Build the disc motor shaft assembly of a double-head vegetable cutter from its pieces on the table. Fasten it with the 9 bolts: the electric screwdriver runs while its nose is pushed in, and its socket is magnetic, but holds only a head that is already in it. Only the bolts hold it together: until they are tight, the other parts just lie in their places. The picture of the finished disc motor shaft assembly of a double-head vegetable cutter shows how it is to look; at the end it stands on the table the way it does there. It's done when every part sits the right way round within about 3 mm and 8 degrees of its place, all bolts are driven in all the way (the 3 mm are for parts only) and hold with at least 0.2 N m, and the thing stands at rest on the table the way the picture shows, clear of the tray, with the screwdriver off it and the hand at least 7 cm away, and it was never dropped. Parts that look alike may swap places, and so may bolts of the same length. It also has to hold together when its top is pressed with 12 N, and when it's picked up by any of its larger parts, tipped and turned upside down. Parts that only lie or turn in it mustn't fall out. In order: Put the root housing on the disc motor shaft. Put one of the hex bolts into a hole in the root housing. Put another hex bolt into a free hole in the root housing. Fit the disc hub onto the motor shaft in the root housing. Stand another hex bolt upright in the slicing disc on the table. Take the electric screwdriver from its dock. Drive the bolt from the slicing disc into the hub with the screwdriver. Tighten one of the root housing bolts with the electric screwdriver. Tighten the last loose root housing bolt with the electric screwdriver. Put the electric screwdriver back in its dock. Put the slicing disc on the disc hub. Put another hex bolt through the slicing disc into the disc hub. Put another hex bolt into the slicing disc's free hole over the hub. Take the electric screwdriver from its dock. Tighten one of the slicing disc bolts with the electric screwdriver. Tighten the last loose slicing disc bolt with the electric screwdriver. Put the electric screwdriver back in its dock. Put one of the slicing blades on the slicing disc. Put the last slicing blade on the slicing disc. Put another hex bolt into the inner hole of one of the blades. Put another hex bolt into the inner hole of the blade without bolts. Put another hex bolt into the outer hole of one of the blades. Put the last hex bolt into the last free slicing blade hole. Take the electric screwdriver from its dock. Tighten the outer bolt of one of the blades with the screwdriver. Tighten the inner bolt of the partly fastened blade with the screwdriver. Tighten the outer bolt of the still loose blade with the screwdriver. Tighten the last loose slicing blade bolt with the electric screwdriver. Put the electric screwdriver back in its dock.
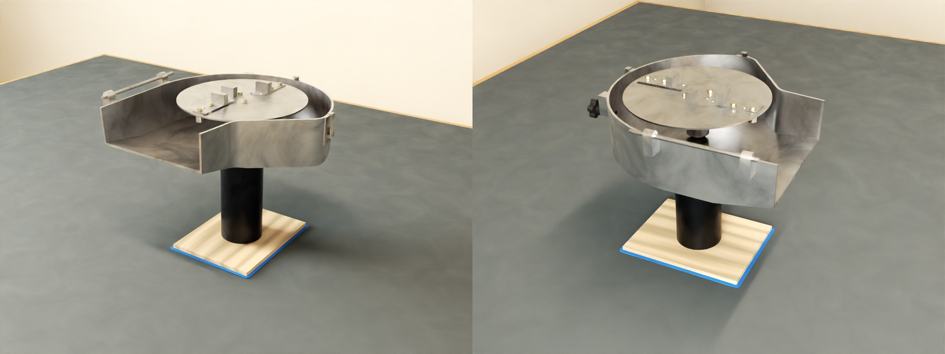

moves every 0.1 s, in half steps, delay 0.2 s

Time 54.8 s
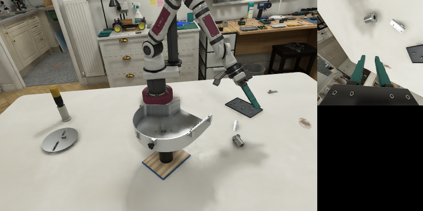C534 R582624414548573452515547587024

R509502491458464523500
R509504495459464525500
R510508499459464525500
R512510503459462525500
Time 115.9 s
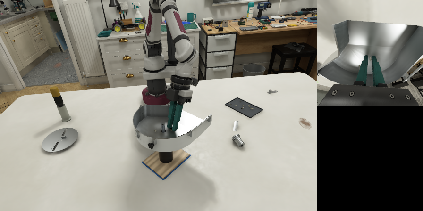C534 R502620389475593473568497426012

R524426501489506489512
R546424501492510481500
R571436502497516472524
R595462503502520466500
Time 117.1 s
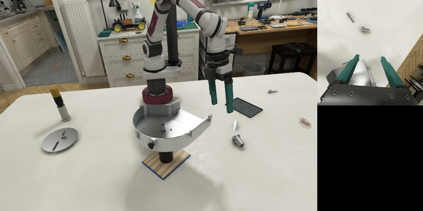C534 R547604391512598487537483408070

R559586523525508489500
R545592527523508493500
R530592529520504496500
R513586525516502500500
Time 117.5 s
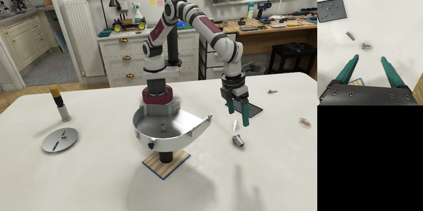C534 R562620395521598505529499404070

R502572518510502503500
R499554512506500501500
R497536506
R498516502
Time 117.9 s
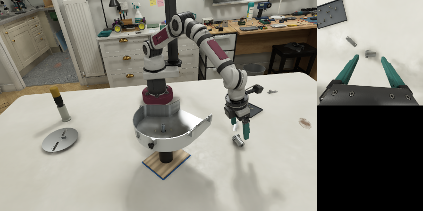C534 R566638400521596517527511404070

hold
hold
hold
hold
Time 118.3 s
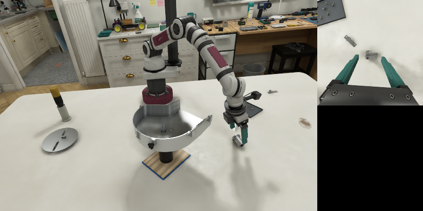C534 R566643401521596518527512404070

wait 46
R500506500500500502488
R502518500
R506528499
R506534501
R506536503
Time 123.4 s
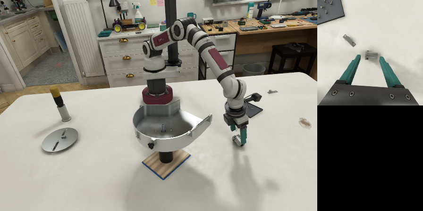C534 R566645401521596518527512405058

R504528504
R502518502
R502508502
hold
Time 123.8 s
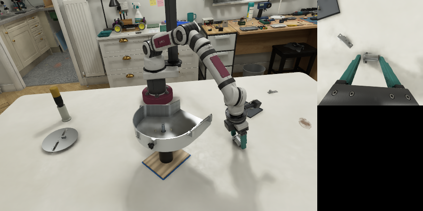C534 R567652402521596518527512405058

R500500500502500500500
R500500500502500500460
R500500500500500500460
R500500498500500500460
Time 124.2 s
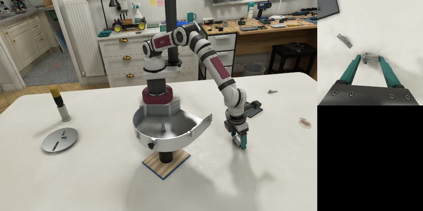C534 R567653402521596519527513405058

hold
R500500500500500500460
R500500500500500500490
R500500500500500500490
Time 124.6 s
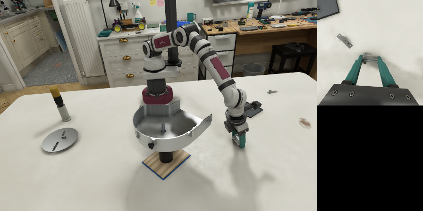C534 R567653402521596519527513405043

R500500500500500500490
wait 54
R500496498498500500500
R501482492496500498500
R502466486494500499500
R505450473492500497500
R504440463487498495500
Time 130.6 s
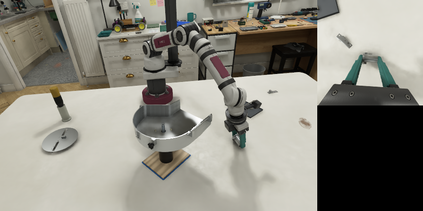C534 R568651401521596517527511404043

R494428450481494494500
R483420442475492495500
R471418439473486497500
R461420440472482499500
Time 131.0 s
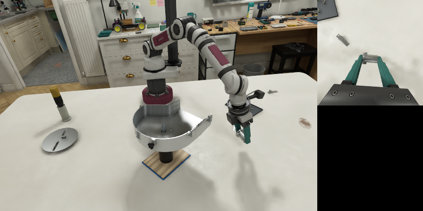C534 R568638393524597508529501404043

R451422441470480501500
R443426444468476506500
R437430445469474510500
R432432448469474514500
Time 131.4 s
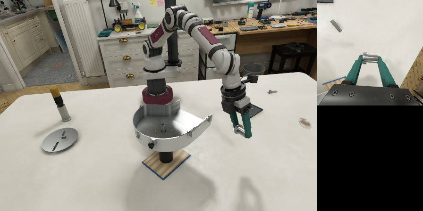C534 R559620380525596490541480411043

R426434452470472518500
R421440457470468520500
R413446460472466523500
R407452464475466527500
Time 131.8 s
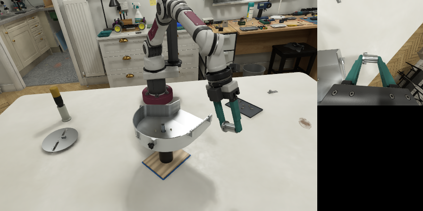C534 R544606369520594473561466428043

R406458471477466531500
R405466477482466534500
R403476481484464536500
R402486487488464538500
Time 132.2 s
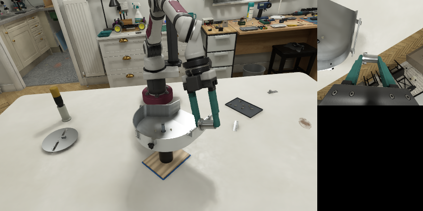C534 R523596362512590459583468454043

R401494493492466539500
R403502497496466539500
R406508503501464540500
R406512507505464540500
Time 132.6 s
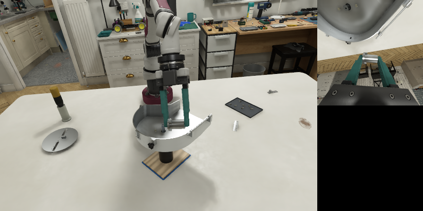C534 R501592359500588452598490481043

R407520513509466539500
R407528517511466539500
R406536521514464537500
R406542527518464534500
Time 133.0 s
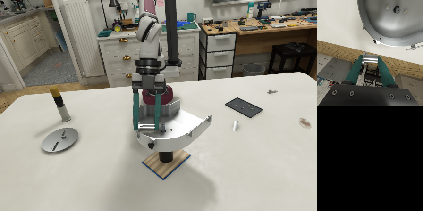C534 R479595360488587452598519508043

R407550533522466534500
R410554539526466531500
R416560544528466529500
R423564547527468525500
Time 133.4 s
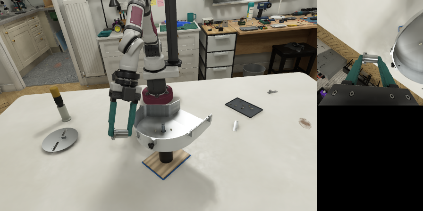C534 R458603366477588459584539537043

R429568548529470521500
R434572552530472519500
R440574557530472515500
R445574561529474511500
